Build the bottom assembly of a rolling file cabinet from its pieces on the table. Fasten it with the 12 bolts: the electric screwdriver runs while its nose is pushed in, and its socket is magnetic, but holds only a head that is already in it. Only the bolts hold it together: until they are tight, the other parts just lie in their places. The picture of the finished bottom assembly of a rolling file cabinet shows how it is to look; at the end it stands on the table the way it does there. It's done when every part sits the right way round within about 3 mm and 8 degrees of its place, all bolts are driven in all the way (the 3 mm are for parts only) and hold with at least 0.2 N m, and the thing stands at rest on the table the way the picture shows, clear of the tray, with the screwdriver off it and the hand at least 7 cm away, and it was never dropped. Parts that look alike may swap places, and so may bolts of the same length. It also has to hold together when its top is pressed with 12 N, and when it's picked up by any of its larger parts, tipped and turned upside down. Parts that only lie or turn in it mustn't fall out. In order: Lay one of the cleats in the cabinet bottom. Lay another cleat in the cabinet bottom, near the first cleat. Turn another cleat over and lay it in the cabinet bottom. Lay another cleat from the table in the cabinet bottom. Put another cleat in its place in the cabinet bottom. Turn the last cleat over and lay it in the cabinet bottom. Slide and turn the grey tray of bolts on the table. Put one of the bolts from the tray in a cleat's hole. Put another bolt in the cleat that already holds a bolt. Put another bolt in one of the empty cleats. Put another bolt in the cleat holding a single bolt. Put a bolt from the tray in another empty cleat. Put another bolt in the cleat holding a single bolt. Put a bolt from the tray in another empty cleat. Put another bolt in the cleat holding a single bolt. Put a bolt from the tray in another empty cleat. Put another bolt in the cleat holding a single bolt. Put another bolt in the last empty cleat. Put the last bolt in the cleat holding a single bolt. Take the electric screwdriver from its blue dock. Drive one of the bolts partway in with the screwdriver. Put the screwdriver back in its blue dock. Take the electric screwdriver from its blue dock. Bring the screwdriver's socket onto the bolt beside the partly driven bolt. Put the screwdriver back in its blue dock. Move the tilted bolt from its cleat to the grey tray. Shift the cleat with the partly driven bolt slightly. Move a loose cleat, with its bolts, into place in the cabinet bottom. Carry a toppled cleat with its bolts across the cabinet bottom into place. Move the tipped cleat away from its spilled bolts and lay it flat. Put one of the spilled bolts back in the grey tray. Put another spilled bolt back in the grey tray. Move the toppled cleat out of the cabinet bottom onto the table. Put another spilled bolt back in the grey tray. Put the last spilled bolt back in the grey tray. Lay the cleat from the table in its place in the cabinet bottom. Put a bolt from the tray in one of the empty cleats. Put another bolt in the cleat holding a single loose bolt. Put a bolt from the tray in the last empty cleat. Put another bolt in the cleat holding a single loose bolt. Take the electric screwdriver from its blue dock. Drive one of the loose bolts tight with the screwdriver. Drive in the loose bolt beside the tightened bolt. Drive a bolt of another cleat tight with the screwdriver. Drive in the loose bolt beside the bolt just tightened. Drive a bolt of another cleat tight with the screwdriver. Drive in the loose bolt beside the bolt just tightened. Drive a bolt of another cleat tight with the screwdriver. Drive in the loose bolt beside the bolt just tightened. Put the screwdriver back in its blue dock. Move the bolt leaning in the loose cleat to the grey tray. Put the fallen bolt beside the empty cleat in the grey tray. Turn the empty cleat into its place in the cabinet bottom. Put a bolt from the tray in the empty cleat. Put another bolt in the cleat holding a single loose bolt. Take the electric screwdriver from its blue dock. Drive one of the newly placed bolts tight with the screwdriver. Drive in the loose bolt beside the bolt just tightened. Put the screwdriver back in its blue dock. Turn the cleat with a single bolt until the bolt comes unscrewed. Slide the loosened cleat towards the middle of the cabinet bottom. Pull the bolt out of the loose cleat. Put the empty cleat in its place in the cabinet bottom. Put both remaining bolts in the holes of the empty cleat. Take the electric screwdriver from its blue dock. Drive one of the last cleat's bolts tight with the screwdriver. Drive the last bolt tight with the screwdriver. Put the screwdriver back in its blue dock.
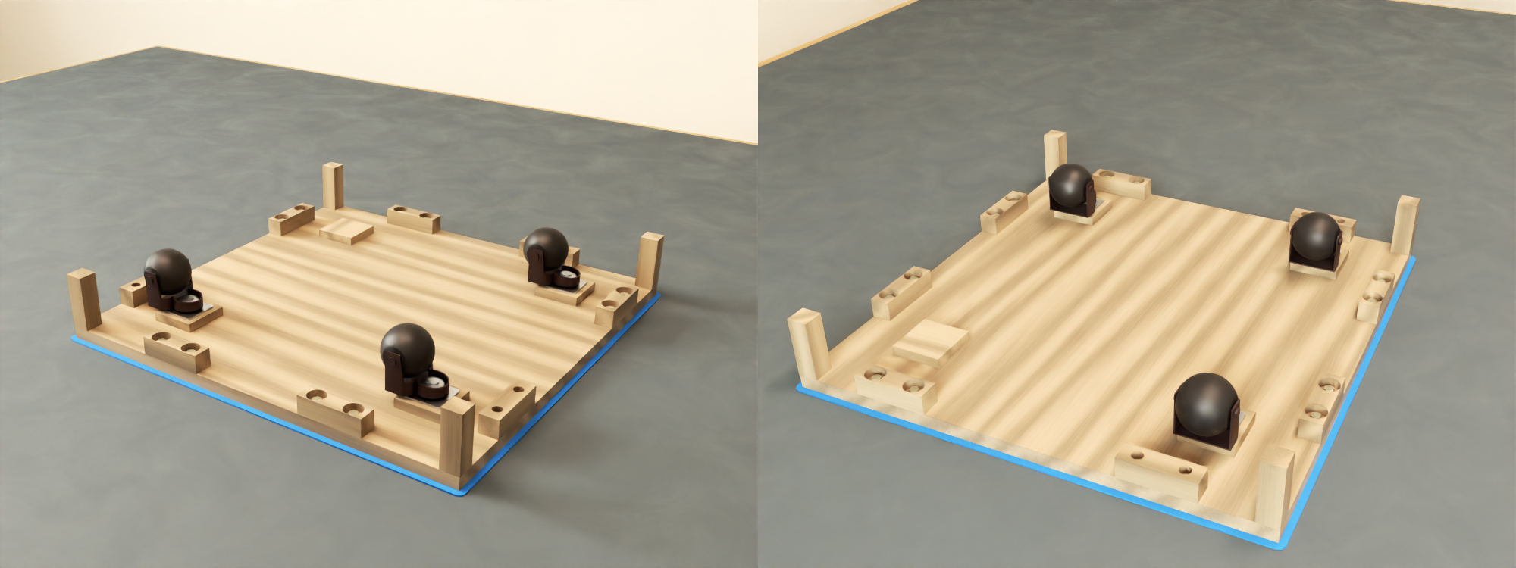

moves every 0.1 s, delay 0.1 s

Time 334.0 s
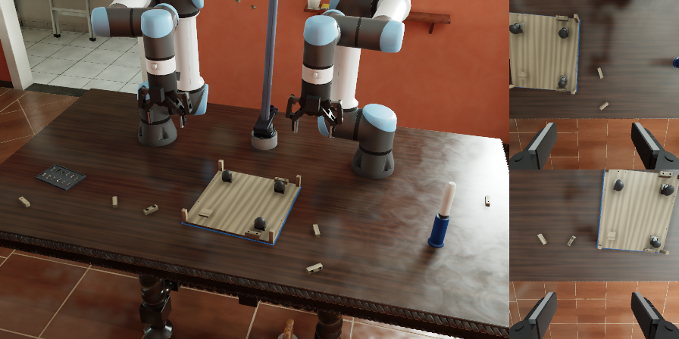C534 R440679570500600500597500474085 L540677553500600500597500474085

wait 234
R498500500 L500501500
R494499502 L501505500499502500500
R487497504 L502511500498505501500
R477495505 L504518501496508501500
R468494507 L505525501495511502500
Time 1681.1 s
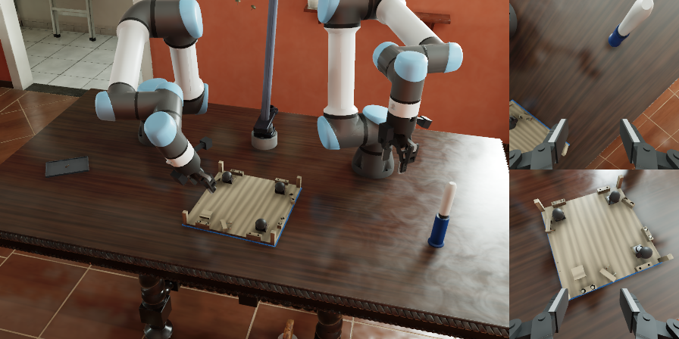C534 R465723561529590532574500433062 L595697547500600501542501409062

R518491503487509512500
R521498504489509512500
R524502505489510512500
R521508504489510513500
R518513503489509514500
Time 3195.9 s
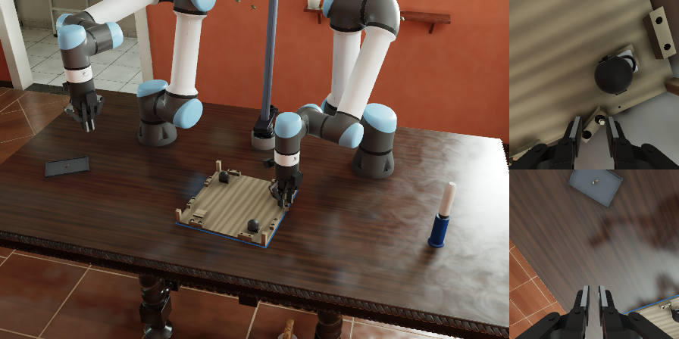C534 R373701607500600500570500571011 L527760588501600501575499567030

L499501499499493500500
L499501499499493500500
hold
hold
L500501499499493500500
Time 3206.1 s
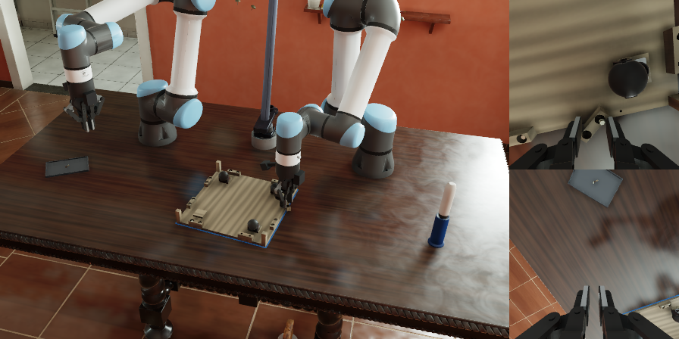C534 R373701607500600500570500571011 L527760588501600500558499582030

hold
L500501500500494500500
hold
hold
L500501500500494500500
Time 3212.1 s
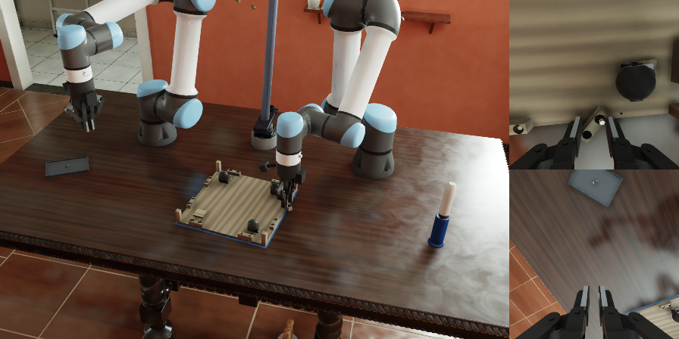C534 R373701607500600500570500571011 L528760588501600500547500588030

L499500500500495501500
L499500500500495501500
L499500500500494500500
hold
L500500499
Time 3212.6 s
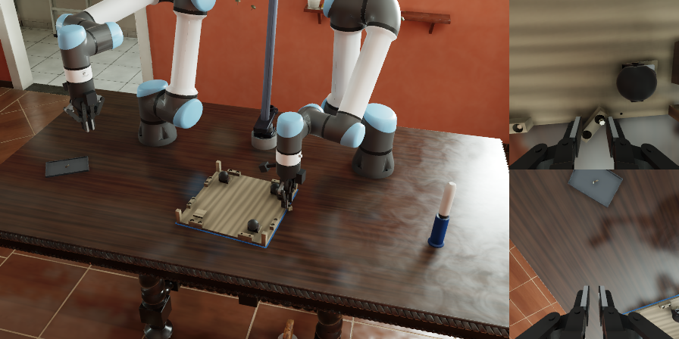C534 R373701607500600500570500571011 L528760588501600500545500589030

L500500499500494501500
hold
L499500499500494500500
hold
L499501499500494500500
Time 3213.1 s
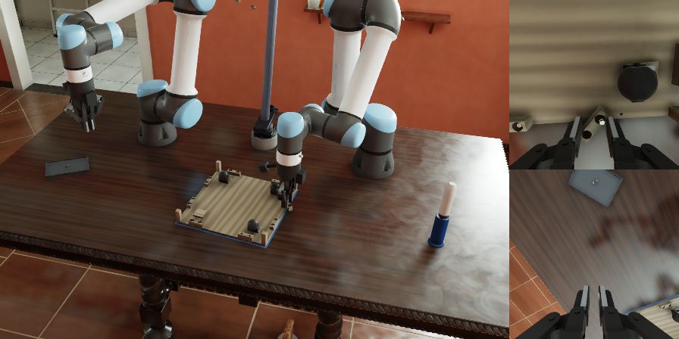C534 R373701607500600500570500571011 L528760588501600500543499590030

hold
L499500499500493501500
hold
L499501499500494500500
L499501499500494500500
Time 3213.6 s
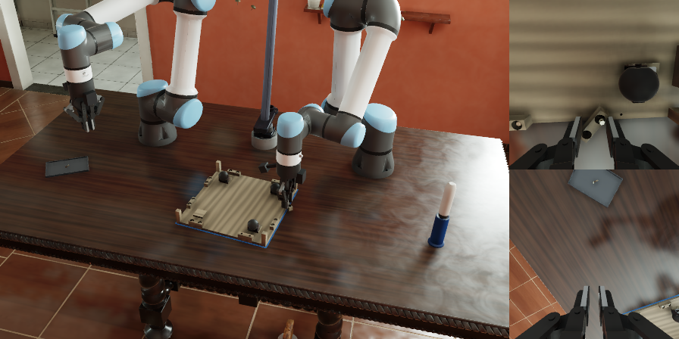C534 R373701607500600500570500571011 L528760588501600500542499591030

hold
hold
L499501499500494500500
L500501499
hold
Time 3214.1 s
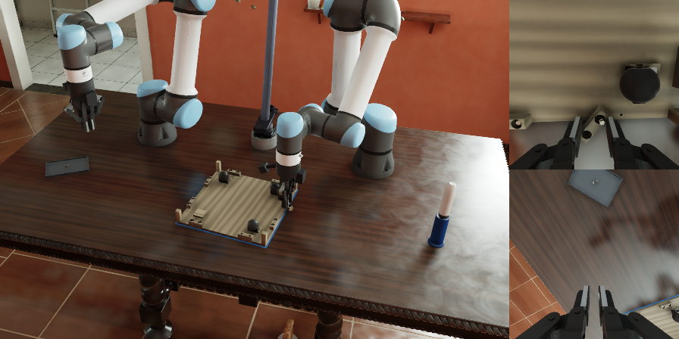C534 R373701607500600500570500571011 L528760588501600500540499592030

hold
L500501499500494500500
hold
hold
hold
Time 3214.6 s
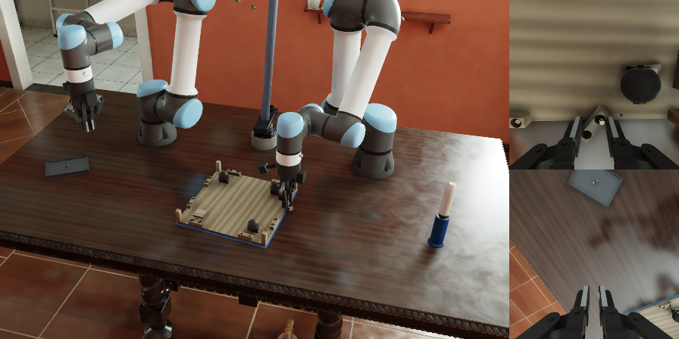C534 R373701607500600500570500571011 L528760588501600500539499592030

hold
L499501499500495501500
hold
L500501499500495500500
hold
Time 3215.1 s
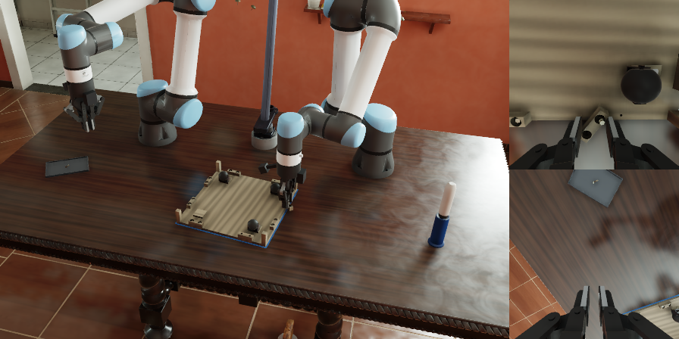C534 R373701607500600500570500571011 L528760588501600501538499593030

L499501499500495500500
hold
L499501499499495500500
hold
L499501499500495501500
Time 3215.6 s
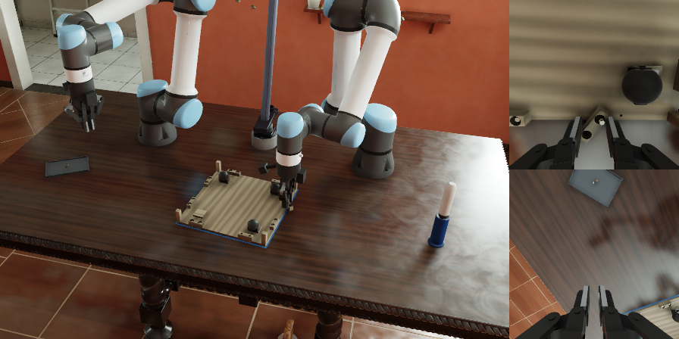C534 R373701607500600500570500571011 L528760588501600500536499593030

L499501499500495501500
hold
L499500499500495500500
hold
L499500499500495500500
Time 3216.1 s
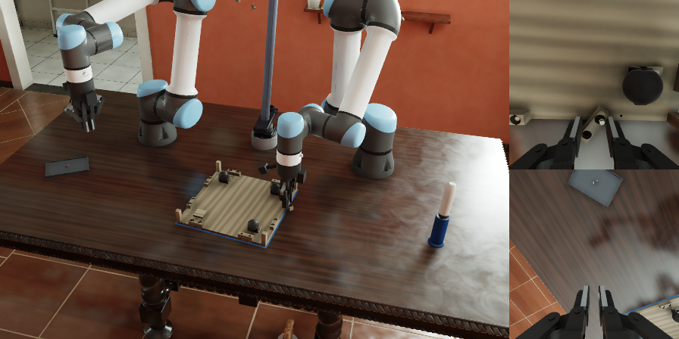C534 R373701607500600500570500571011 L528760588501600500535499594030

hold
L500500499500495501500
hold
L499500499500495500500
hold
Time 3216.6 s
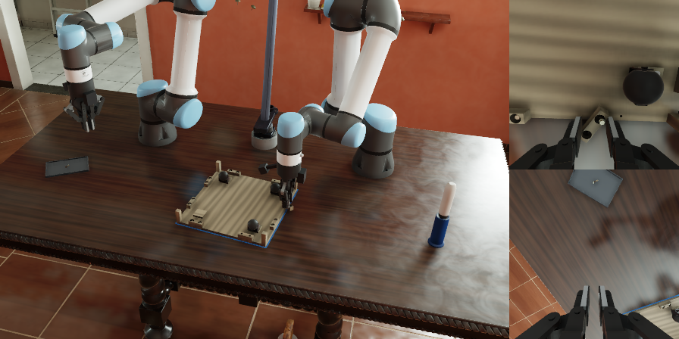C534 R373701607500600500570500571011 L528760588501600500533499594030

hold
L499500499500495501500
hold
L499501499
L499501499500495500500
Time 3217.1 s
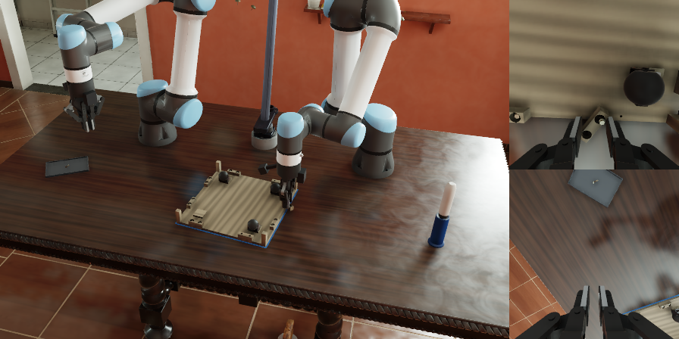C534 R373701607500600500570500571011 L528760588501600501532499595030

hold
hold
hold
L499501499499495501500
hold
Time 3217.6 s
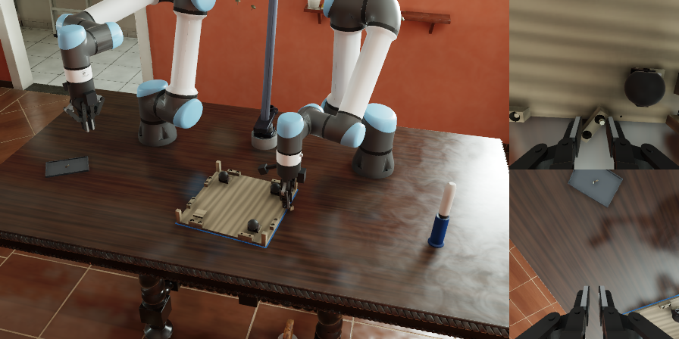C534 R373701607500600500570500571011 L528760588501600501531499595030

hold
hold
L499501499500495500500
hold
hold
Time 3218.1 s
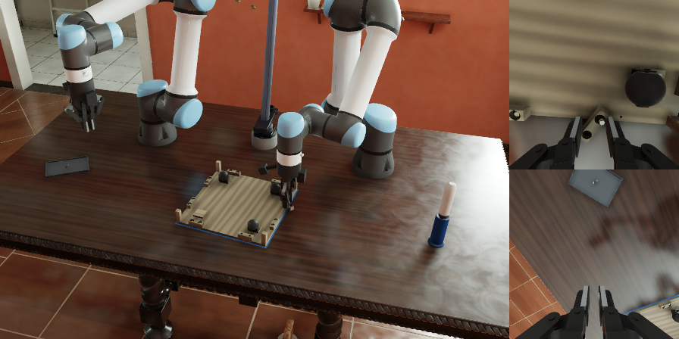C534 R373701607500600500570500571011 L528760588501600500529499596030

hold
hold
L499501499500495500500
hold
L499500499
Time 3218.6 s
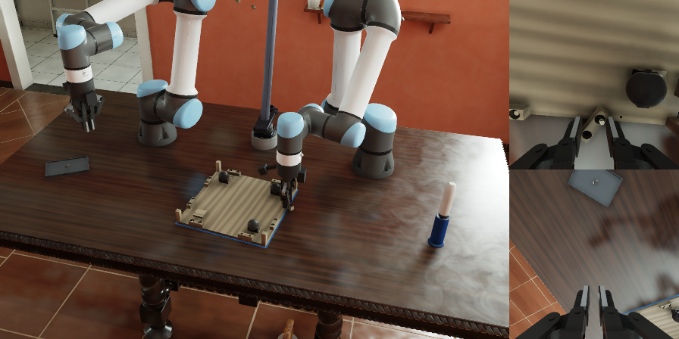C534 R373701607500600500570500571011 L528760588501600500528499596030

hold
hold
L499501499500495501500
hold
hold
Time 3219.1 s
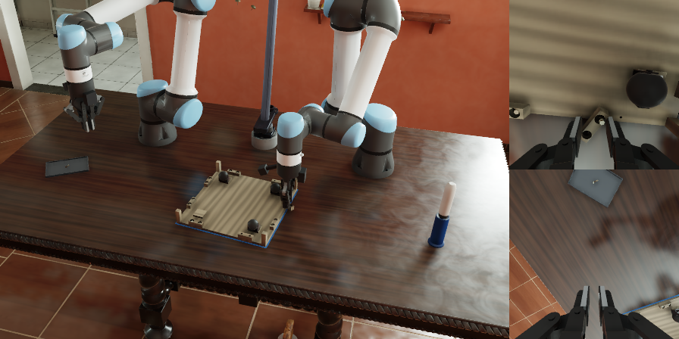C534 R373701607500600500570500571011 L528760588501600501526499596030

hold
L500501499499496500500
hold
L499501499500496500500
L499501499500495500500
hold
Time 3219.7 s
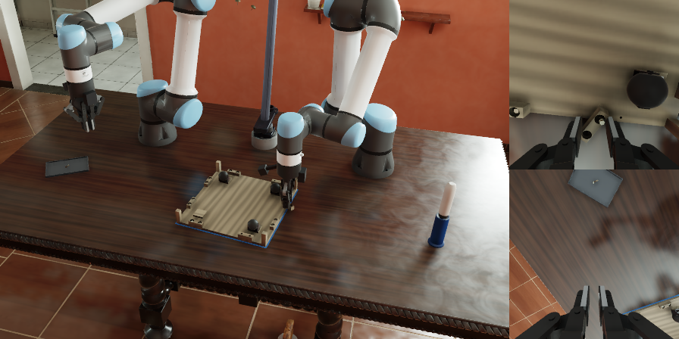C534 R373701607500600500570500571011 L528760588501600501525499597030

hold
hold
hold
hold
hold
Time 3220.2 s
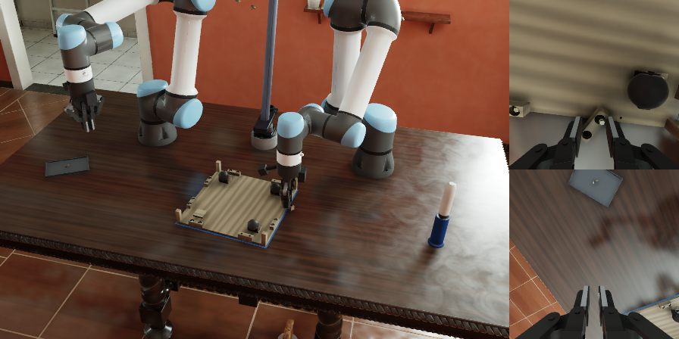C534 R373701607500600500570500571011 L528760588501600500524499597030

hold
hold
hold
hold
L499501499499496501500
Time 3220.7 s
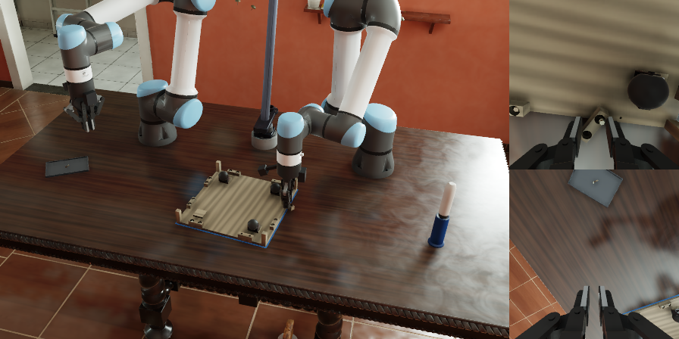C534 R373701607500600500570500571011 L528760588501600501524499597030

hold
L499501499500495500500
hold
hold
L500501499500495501500
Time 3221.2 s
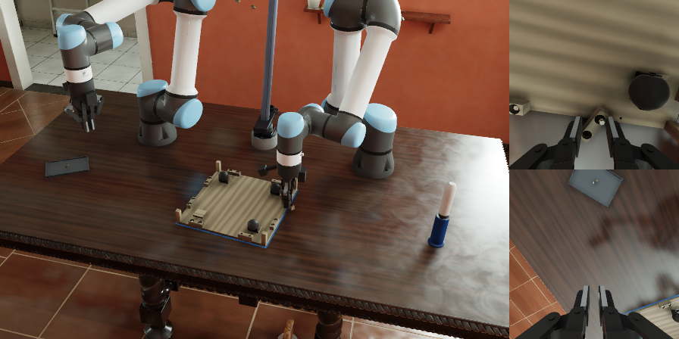C534 R373701607500600500570500571011 L528760588501600501522499598030

hold
L500501499500495500500
L500501499500494500500
hold
L500501499499494500500
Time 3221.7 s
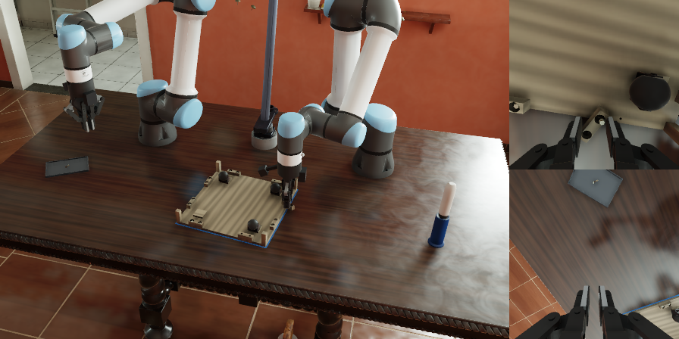C534 R373701607500600500570500571011 L528760588500600501519499598030

hold
L500501499500494500500
L499501499500494500500
hold
L499501499500495500500
